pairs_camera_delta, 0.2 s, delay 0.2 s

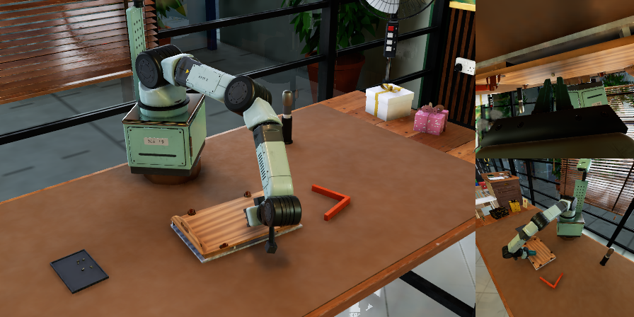R 42 158 1523, -29 15 95, -93 18 -32, 11. Camera 875, -2 -89 -45

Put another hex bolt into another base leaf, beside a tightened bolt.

position x=+0 y=+4 z=+2
